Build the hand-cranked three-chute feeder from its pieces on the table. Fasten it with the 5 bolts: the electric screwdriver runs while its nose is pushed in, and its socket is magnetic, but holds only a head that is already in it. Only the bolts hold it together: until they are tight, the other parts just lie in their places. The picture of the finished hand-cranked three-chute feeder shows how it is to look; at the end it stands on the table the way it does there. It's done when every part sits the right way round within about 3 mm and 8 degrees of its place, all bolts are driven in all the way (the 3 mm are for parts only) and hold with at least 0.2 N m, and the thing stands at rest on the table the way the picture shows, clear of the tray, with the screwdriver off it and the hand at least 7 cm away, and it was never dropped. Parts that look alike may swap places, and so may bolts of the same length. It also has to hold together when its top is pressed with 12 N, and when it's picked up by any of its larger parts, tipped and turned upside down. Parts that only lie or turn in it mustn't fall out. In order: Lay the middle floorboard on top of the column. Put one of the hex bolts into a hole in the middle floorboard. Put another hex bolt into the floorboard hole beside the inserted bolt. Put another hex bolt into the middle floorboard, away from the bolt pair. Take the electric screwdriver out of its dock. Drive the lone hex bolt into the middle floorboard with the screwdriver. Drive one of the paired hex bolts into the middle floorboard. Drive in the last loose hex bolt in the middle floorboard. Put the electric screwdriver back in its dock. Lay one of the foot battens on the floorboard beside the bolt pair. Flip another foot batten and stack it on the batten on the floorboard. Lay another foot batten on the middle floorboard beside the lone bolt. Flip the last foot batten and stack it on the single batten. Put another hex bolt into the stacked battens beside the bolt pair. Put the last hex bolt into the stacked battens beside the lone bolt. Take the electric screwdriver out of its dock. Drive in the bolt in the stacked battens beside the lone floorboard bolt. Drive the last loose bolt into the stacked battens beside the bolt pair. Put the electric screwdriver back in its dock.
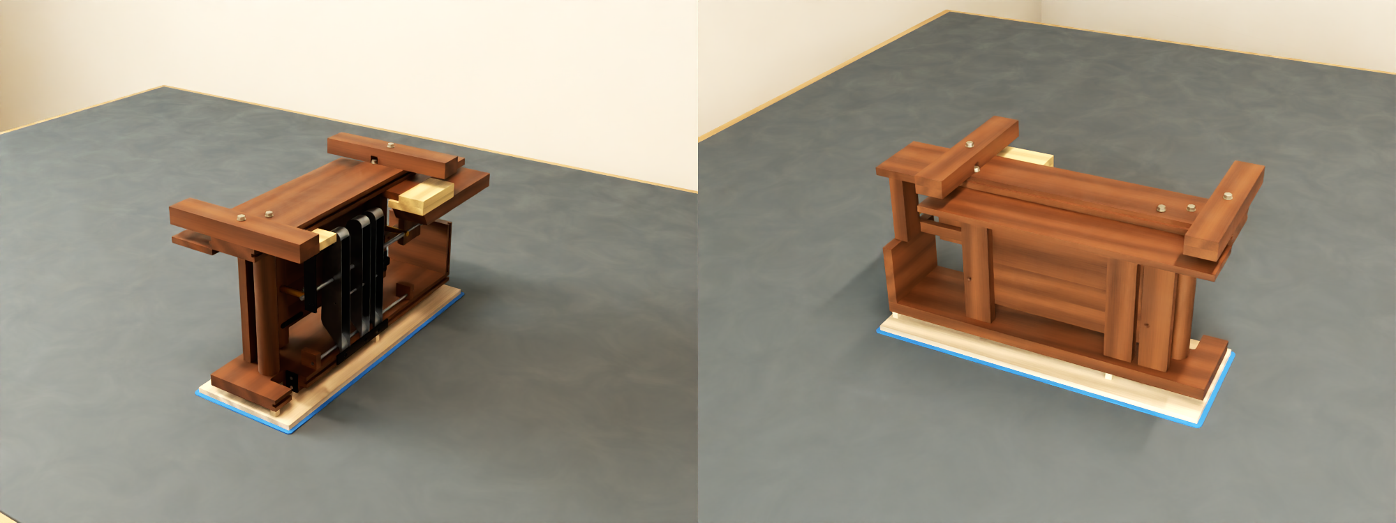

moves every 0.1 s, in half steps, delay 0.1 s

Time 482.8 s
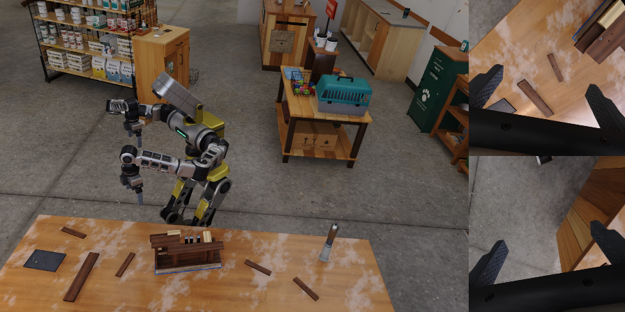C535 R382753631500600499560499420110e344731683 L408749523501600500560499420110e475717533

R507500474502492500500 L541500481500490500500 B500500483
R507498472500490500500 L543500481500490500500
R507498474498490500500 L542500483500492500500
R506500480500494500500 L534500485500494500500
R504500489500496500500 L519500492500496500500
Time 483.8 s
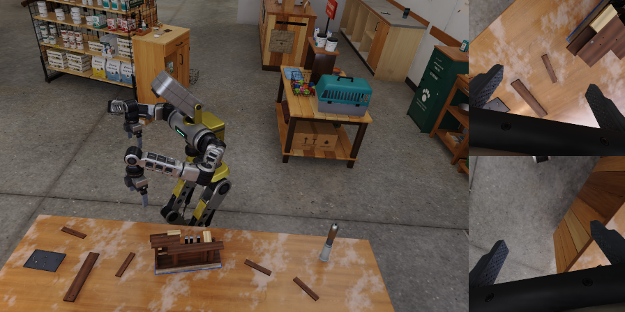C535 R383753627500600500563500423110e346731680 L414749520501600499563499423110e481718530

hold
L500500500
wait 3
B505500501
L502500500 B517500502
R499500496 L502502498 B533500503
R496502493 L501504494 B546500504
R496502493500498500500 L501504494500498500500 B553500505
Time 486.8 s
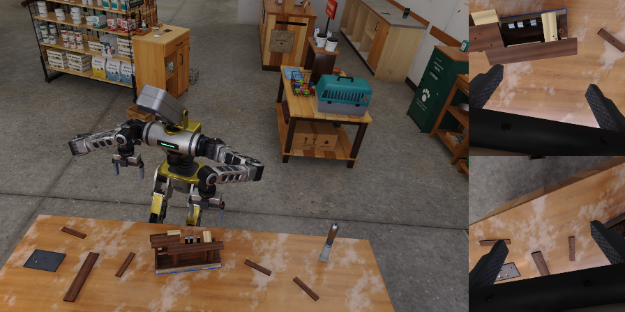C535 R399753556501600500599499489110e337730574 L496749501501600499599499489110e539722551

L500500500 B500500578
R498500500 L496500499 B500500575
R495500503500502500500 L491500496502502500500 B500500571
R491500504500504500500 L486500491 B500500566
R486500503500504500500 L481500487500504500500 B500500559
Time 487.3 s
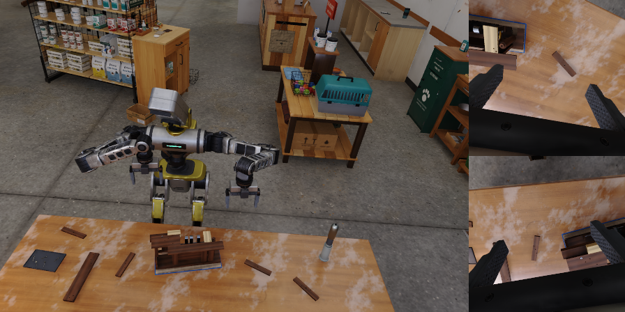C535 R420753548500600500599500516110e355730548 L528749520501600501599499516110e556721580

R484500503500506500500 L479500486500506500500 B500500552
R482500504500506500500 L478500482500506500500 B500500545
R480500504500506500500 L475500478500506500500 B500500537
R478500504500506500500 L475500477500506500500 B500500528
R478500502500508500500 L472500473500508500500 B500500519
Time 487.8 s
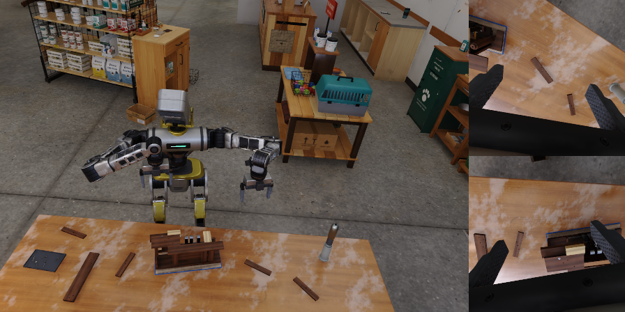C535 R429753546500600500597500526110e364730538 L539749530501600500597499526110e560721592

R476500503500508500500 L470500471500508500500 B500500509
R476500503500508500500e471494510 L470500471500508500500
R478500502500508500500 L473500477500508500500
R486500503 L483500485
R495500503500502500500 L493500493
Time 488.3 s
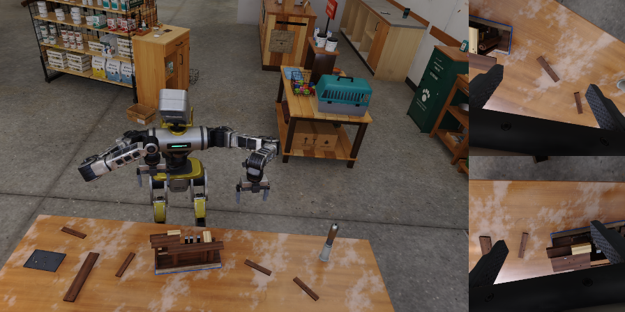C535 R425753547500600500598500521110e361730538 L534749525501600501598499521110e556719589

hold
L500500500
hold
L500500498500502500500
hold
hold
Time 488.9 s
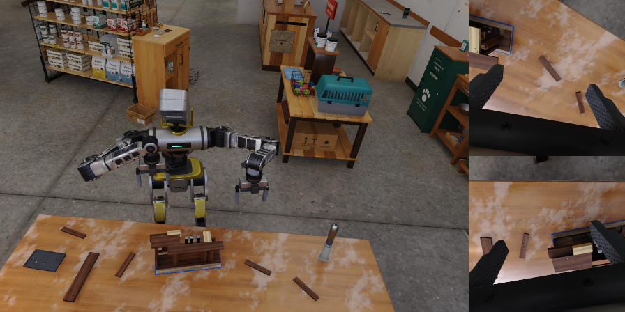C535 R424753547500600500598500521110e360730538 L533749525501600501598499521110e556719588

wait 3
R500504500 L500504500
R500518500e500518500 L500518500e500518500
R500536500e500536500 L500536500e500536500
R500544500e500546500 L500546500e500546500
R500542500e500544500 L500542500e500544500
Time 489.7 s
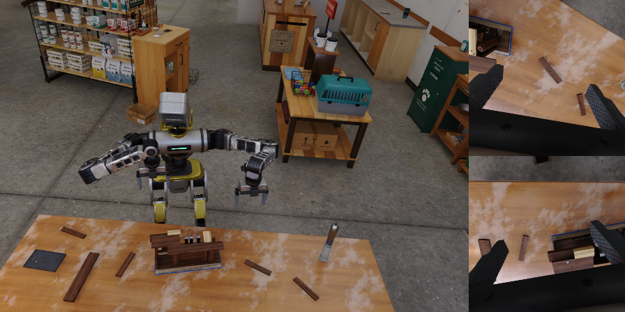C535 R424760547500600500598500521110e360737538 L533756524501600501598499520110e556725588

R500532500 L500532500
R500516500 L500516500e500518500
hold
hold
hold
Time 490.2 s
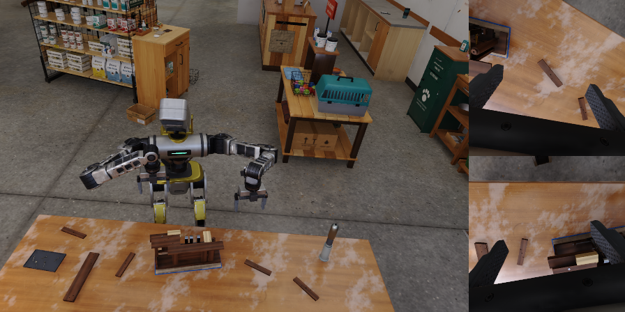C535 R424764547500600500598500521110e360741538 L533760525501600501598499521110e556730588

hold
hold
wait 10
R500502498 L501500504500498500500
R497504496500504500500e493494504 L499500516500494500500e507492517
R492506491500512500500e482488510 L497500537500484500500e518482537
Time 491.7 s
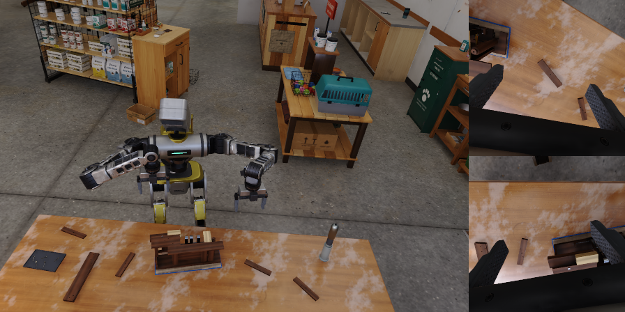C535 R424764546500600500598500520110e360741539 L533761526501600501597499523110e556729589

R482510483500524500500e467486517 L495496568500472500500e531480561
R472518473500536500500e454482524 L492494591500464500500
R462526465500548500500e444476534 L489494598500460500500
R457528460500554500500e443472540 L489494598500458502500
R456528456500558500500 L489492598500458502500
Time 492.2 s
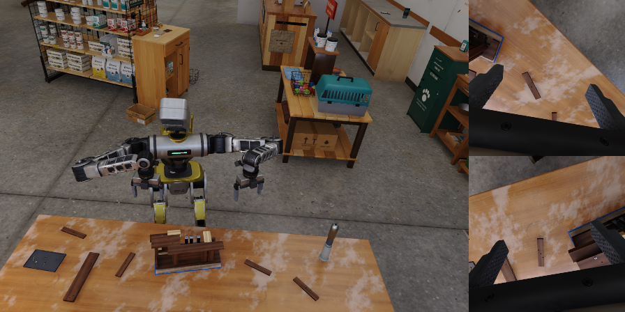C535 R417769540500600501599500489110e350737544 L531760546501600500587499549110e563727603

R460528453500560500500 L489492596502460500500
R462530453500560500500e471510520 L489494596502460500500
R460530455498558500500 L491498586502464502500
R461528457498558500500 L496498562500474502500
R460530455500558500495 L499496535500486500500
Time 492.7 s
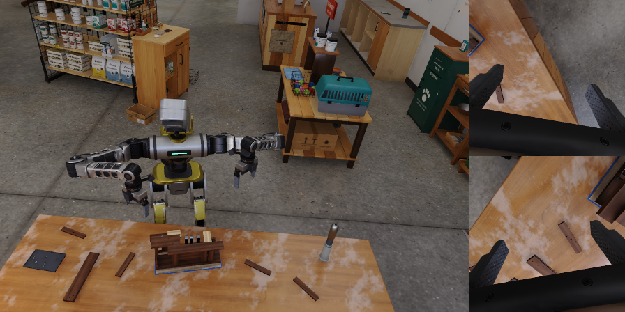C535 R405778526500600500575500433110e339738552 L529758571501600500563500577110e569733623

R460532453500558500500 L499498515502494500500
R462532453498560500492
R460530455498560500500
R459530457500558500492
R459530457500558500500
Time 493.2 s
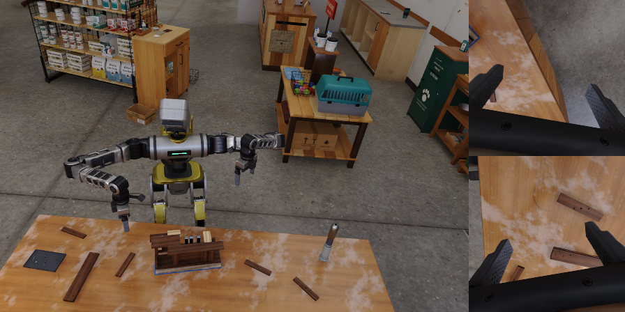C535 R394786514501600500528500404089e335742555 L529758573501600500561499579110e569733624

R459530457500558502492
R458530455500558500500e495504505
R458532455498558500492
R458532455498560500500
R460534455500560500495
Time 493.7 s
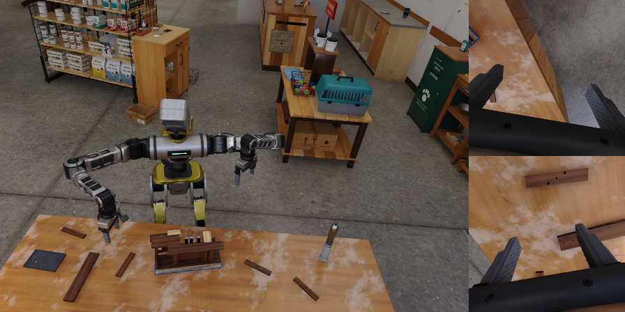C535 R384794503500600500478500402073e334744555 L529758573501600500561499579110e569733624

R462534453500558500500
R462532453500558502500
R462530453498558500500
R460530455498558500500
R460532455498558500500
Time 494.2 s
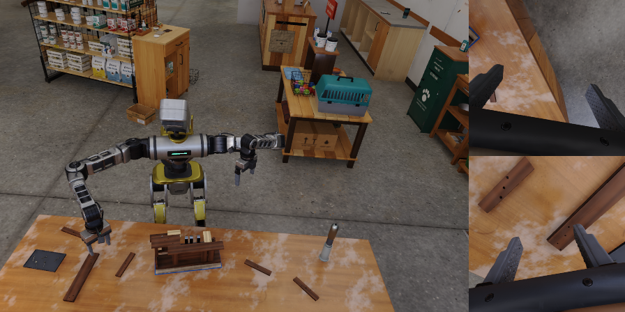C535 R372803489500600500426500433068e337748553 L529758573501600500561499579110e569733624

R460532455500558500500
R460532453500558500500
R460530453498558500500
R460528451498558502500
R460526455500554502500
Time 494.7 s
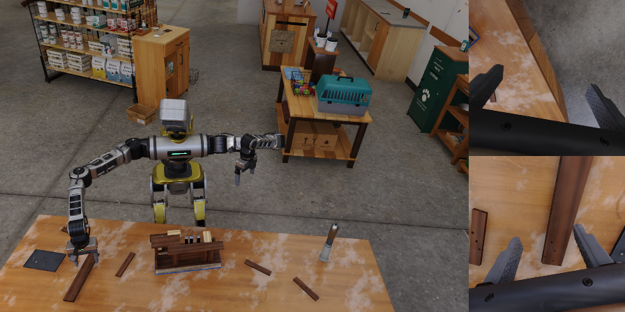C535 R362811478500600500403500477068e342751548 L529758573501600500561499579110e569733624

R467522466500546500500
R475514477498534500500
R485508487498520500500
R494506493498510500500
hold
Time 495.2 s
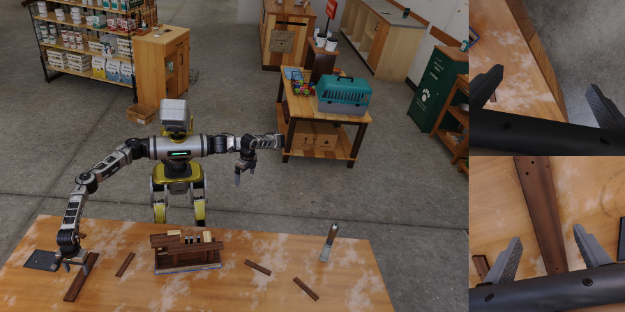C535 R355816471500600500401500510068e351753543 L529758573501600500561499579110e569733624

hold
hold
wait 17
R500504500
R500514500
R500532502
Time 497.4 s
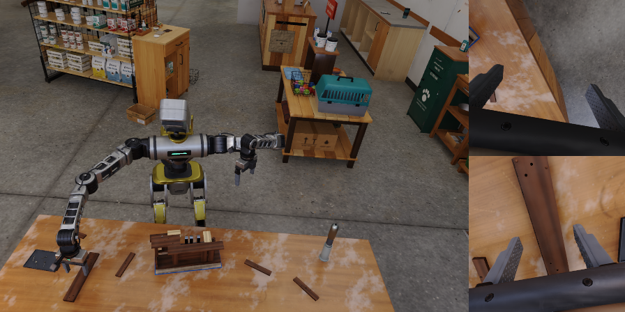C535 R355816471500600499401500510068e351754543 L529758573501600500561499579110e569733624

R500550502
R500554502
R502544500
R502528500
R502518500
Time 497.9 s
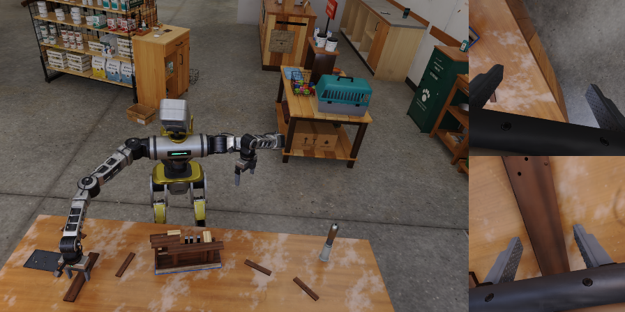C535 R356828471500600499401500510068e353759542 L529758573501600500561499579110e569733624

R502508500
hold
R500500500
R500500500500500500460
R500500500500500500460
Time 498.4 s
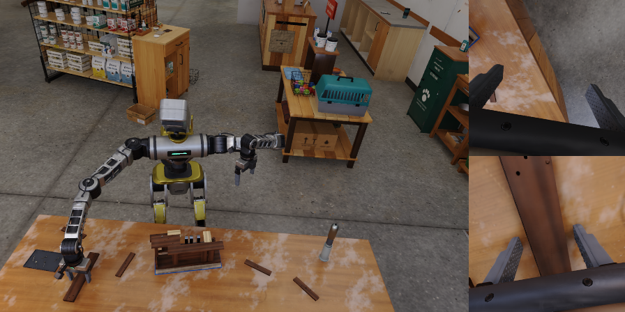C535 R356830471500600499401500510068e353760542 L529758573501600500561499579110e569733624

R500500500500500500460
R500500500500500500490
R500500500500500500490
R500500500500500500490
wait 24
R500492500
R498476500
R498460500500502500500
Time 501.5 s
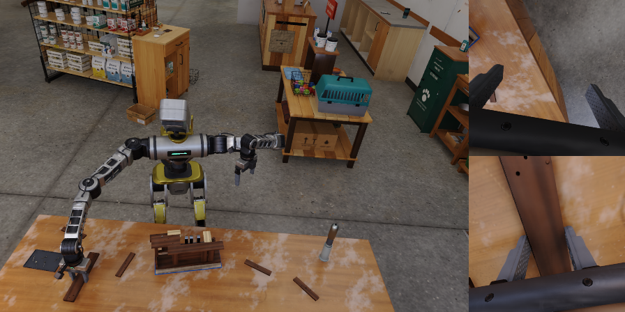C535 R356829471500600499401500510046e353760542 L529758573501600500561499579110e569733624

R502450502
R513446505500508500500e487468505
R529446511502516500500
R542440514502522500500
R554432516500528500500
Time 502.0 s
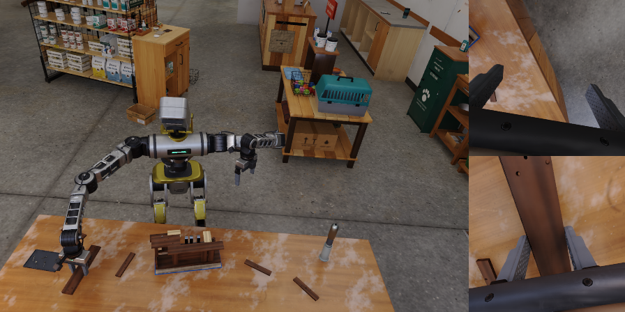C535 R360815473500600500402500519046e349751544 L529758573501600500561499579110e570732624

R563418518500532500500
R568414521502534500500
R572422522502534500500
R578440523500530500500e513470493
R586456523500526500500
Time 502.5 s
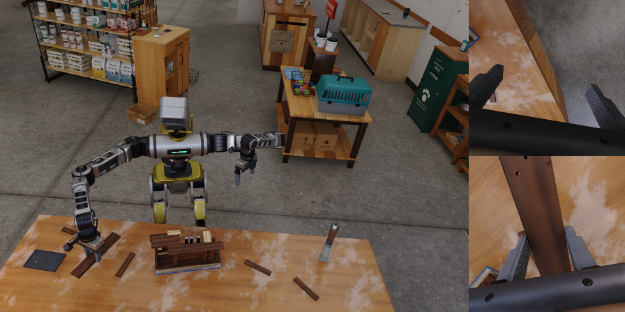C535 R378794478500600499412500547046e349743544 L529758573501600500561499579110e570732624

R599466525502522500500
R609476525502520498500
R612486528500518500500
R610486529500518500500
R608484527500518500500
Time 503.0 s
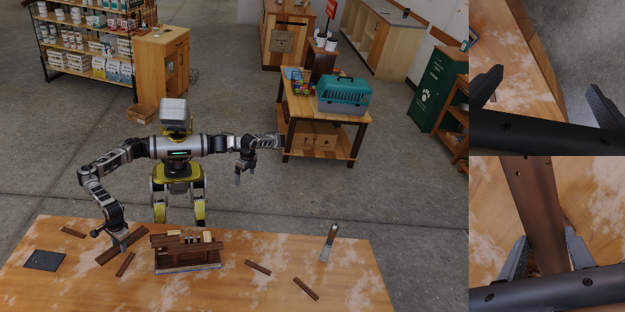C535 R403787484499600499422500562046e357740540 L529758573501600500561499579110e569733624

R603484526500518498500
R601488526500518498500
R600488529502520500500
R602484530502518500500
R602482530500520500500
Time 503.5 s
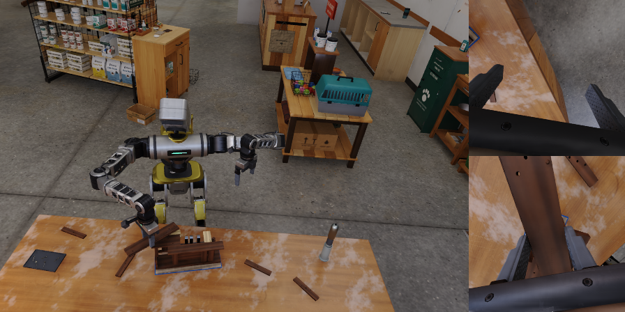C535 R434783493499600500435500576046e377737534 L529758573501600500561499579110e569733624

R596486530500524500500e573482498
R591496526500530498500
R591506526500542498500
R589514527500546500500
R580512525500544500500
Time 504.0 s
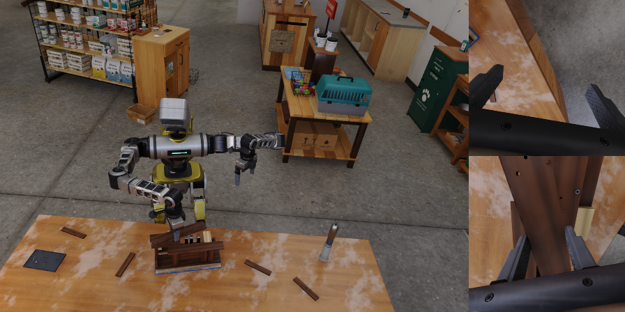C535 R459782500500600500461500592046e398735534 L529758573501600500561499579110e569733624

R561514520500534500500
R535526511500518500500
R513534504500506498500
R502530500
R500520500
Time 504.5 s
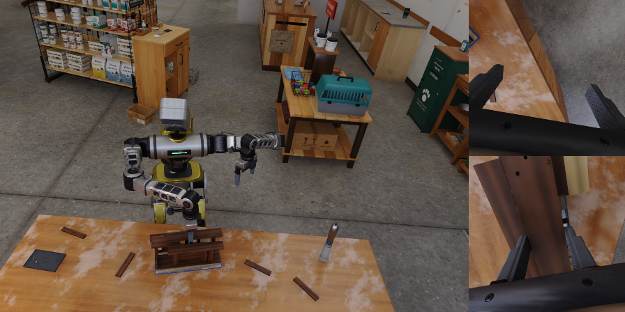C535 R471787504500600500481500598046e406737535 L529758573501600500561499579110e569733624

hold
hold
hold
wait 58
R500502500
R500504500500500502500
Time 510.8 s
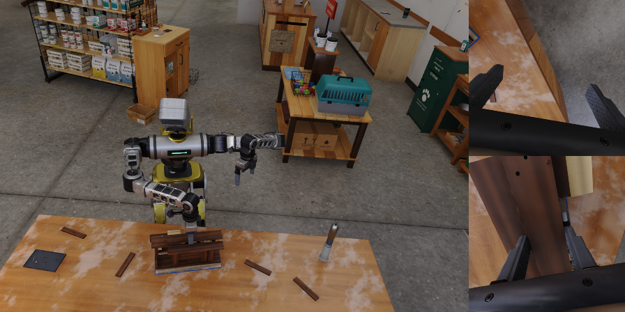C535 R471790504500600500481500598046e405739535 L529758573501600500561499579110e569733624

R500506500
R502508500
hold
R500504498
R500504498
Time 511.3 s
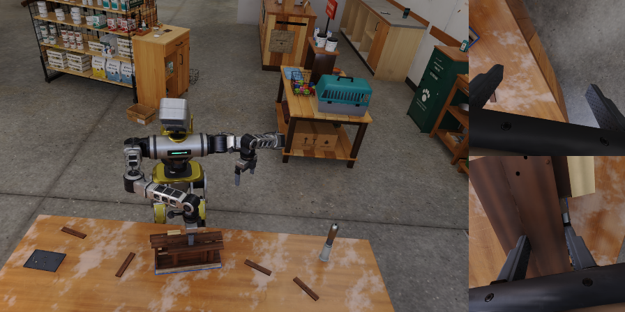C535 R471792504499600500481500598046e406740535 L529758573501600500561499579110e569733624

R500506500
R500506500
R500508500
hold
R502508500
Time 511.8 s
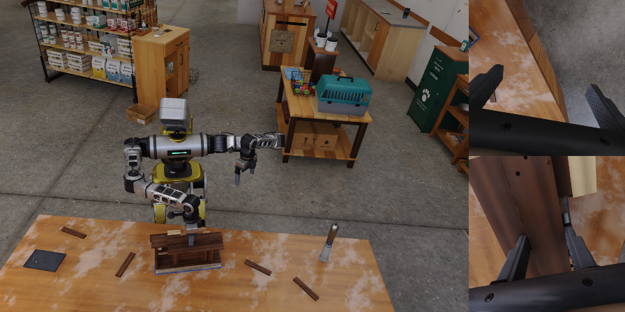C535 R471792504499600500481500598046e406740535 L529758573501600500561499579110e570733624

hold
hold
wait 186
R502508500500500500515
R502508500500500500514
hold
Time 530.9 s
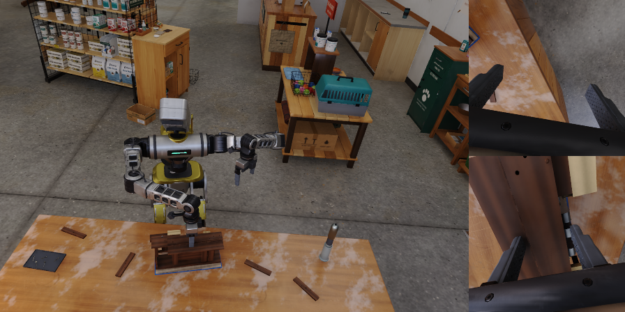C535 R471793504499600499481500598060e407740535 L529758573501600500561499579110e569733624

hold
R500500500
R498488500
R498472500
R496460499500498500500
R483462497496492503500
R460478494493484506500
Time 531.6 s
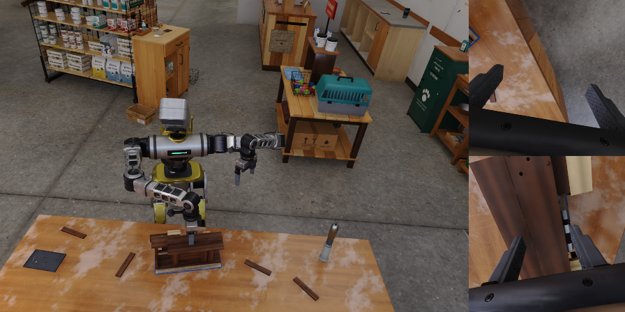C535 R471788504499600500480500598060e406737536 L529758573501600500561499579110e570733624

R435492491489474508500 L500500500
R414496489486462509500
R400492490484456511500
R389490488484456511500
R389492488484460511500
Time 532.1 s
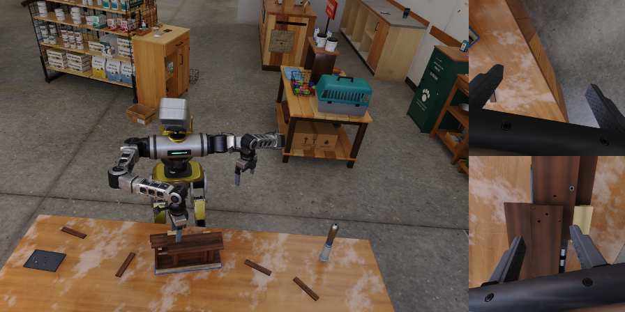C535 R449783501493599485450509586060e382733534 L529758573501600500561499579110e570733624

R394500491487466509500
R398506490489472508493
R398510488491478506500
R396512490493482506493
R397512494495484505500
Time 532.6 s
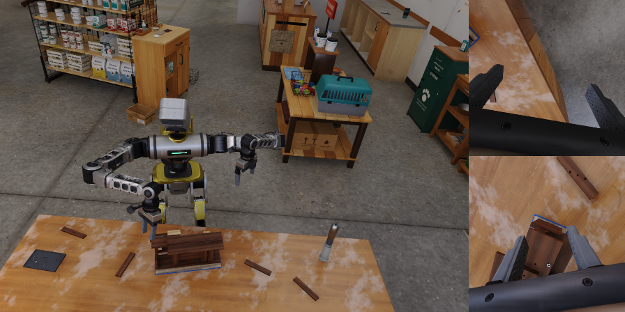C535 R420784498492596472428514567048e355735541 L529758573501600500561499579110e570733624

R397510496495486505496
R396510499495486505500
R396510501495484505495
R395508497495484503500
R397508494493484504496
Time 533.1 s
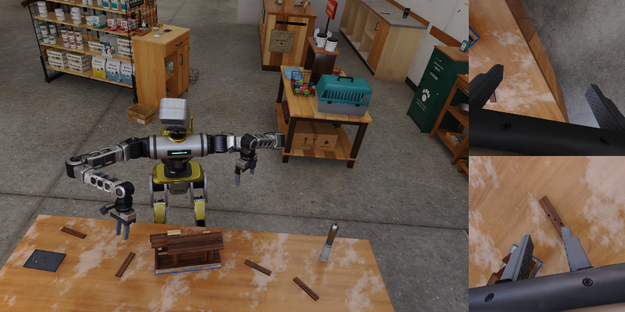C535 R395787497493594467419514556039e337739553 L529758573501600500561499579110e570733624

R399510494493486506500
R399512494495486505495
R397514494495484503500
R395514495493484504492
R398512492493484506500
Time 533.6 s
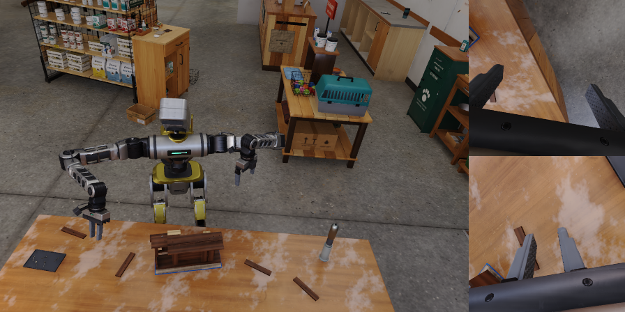C535 R367790496495592460411514543030e322744572 L529758573501600500561499579110e570733624

R402512489493482506500
R402518491493480506500
R405530493491476506500
R411544494487472509500
R417554492486466509500e491514538
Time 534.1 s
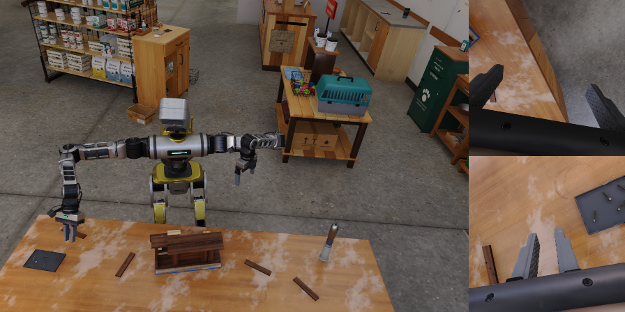C535 R340795493499588453404512525022e316747587 L529758573501600500561499579110e570733624

R418558490486462509500 Le498498502
R418558490486462509500
R419556492484464509500
R427552494486468509500
R446542495489474508500
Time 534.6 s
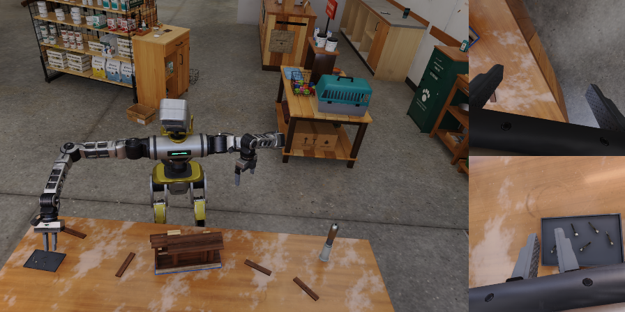C535 R316812491510581442401504488022e315749592 L529758573501600500561499579110e569733624

R465538491493482506500
R485540489497490505500
R497540486
R502532489
R501520494
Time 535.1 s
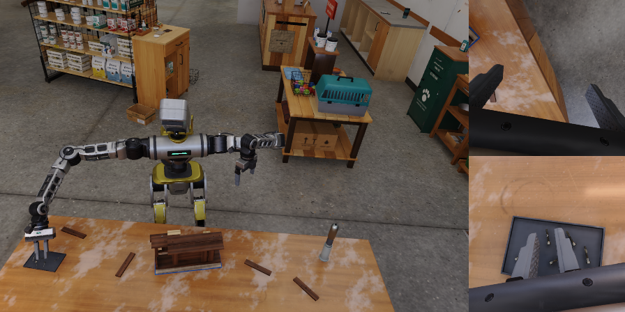C535 R309822489514579440403500477022e316750586 L529758573501600500561499579110e569733624

hold
hold
hold
hold
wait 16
R500502500498500500494
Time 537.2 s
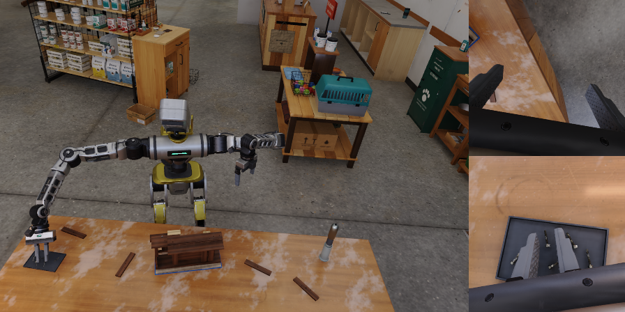C535 R309824488514579440403500477022e317750585 L529758573501600500561499579110e569733624

R502506502
R505512503500502500500
R502514502
R500512500
R498510500
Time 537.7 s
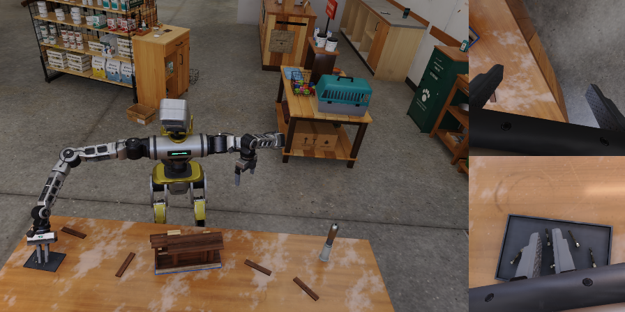C535 R310826488513579440402500478016e317751584 L529758573501600500561499579110e569733624

R500510500
R500508500
R500506500
hold
hold
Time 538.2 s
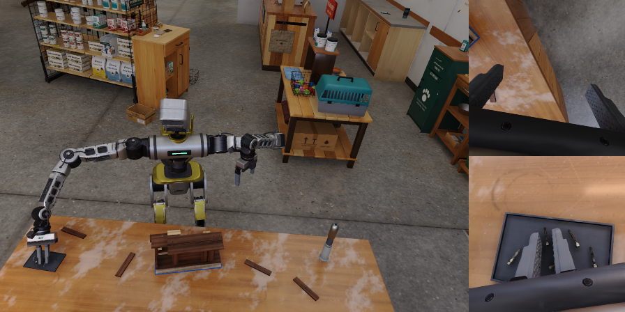C535 R310828488513579440402500478016e317751584 L529758573501600500561499579110e569733624

hold
hold
hold
hold
hold
hold
R502508500502500500484
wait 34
R500506500
R498496502
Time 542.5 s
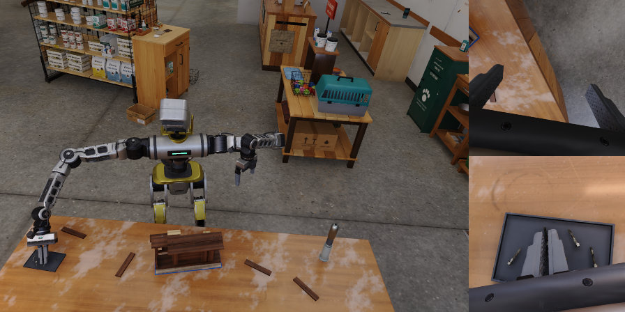C535 R310828488513579440402500478006e317751584 L529758573501600500561499579110e569733624

R499482506
R502464510498498500500
R504454511498496502500
R516456509498486509500
R533458503495476517500
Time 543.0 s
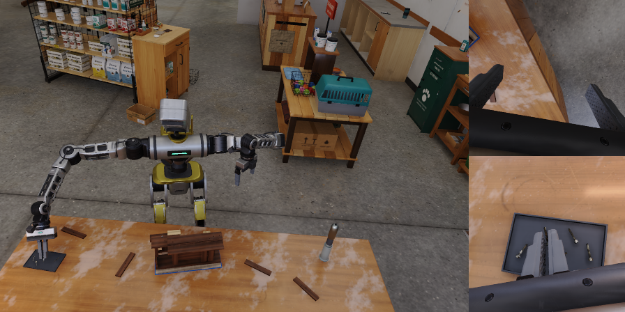C535 R310820490514579440403498476006e316750589 L529758573501600500561499579110e569733624

R551452502491466524500
R562446506489456529500
R571438508488452533500
R578434511488450533500
R578436511488450533500
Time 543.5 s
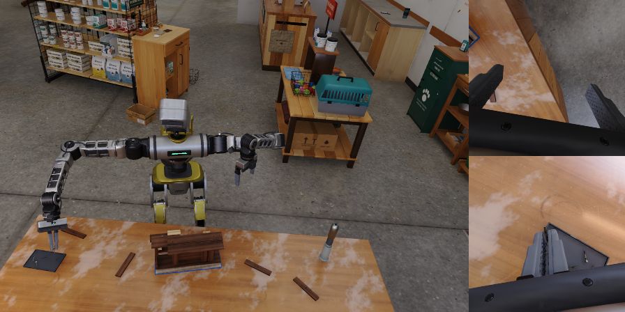C535 R326805492516577438422471444006e314748596 L529758573501600500561499579110e569733624

R573444510488450533500
R573444506488452533500
R575442505490454531500
R581452508489460529500
R588466511491464524500
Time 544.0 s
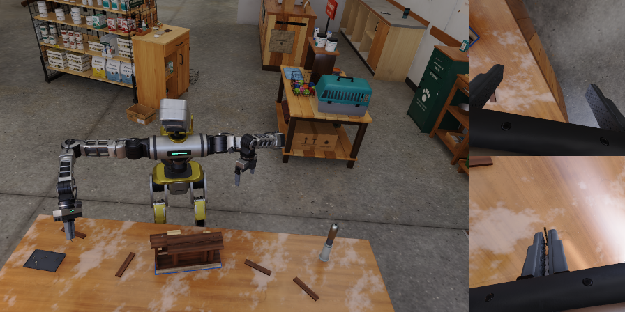C535 R349788495520576438470444423006e314747597 L529758573501600500561499579110e569733624

R597480513492470520500
R605488514491474518500
R607490513491476518500
R606488511491476518500
R606488507493476516500
